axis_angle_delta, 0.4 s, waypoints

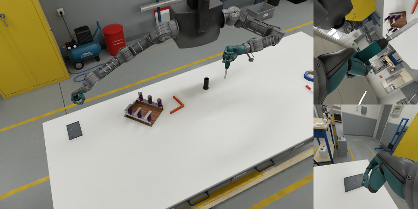R 192 -926 229, 31 -25 -92, -50 -86 7, 0, tips 18 39 106, 19 52 108, 7 44 67, -10 42 59. L 449 -7 509, 63 -78 -2, 78 63 2, 0, tips 36 -63 103, 20 -36 71, 6 -34 70, -9 -32 63. Base. Camera 1445 -635 1340, -69 14 -71, 28 96 -8

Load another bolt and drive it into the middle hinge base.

right position: -1.5 4.2 -2.1; rotation: 0.47 -0.14 0.87 0.3; gripper: 0.0; thumb: 0.0 0.2 -0.1; index: 0.0 -0.2 -0.2; middle: 0.0 0.0 0.0; ring: 0.0 0.0 0.0
left position: 0.0 0.0 0.1; rotation: 0.74 0.67 0.04 0.3; thumb: -0.1 -0.2 -0.1; index: 0.2 -0.8 -1.4; middle: -0.1 -1.1 -1.3; ring: -0.1 -1.0 -0.9
base: 0.0 0.0 0.0
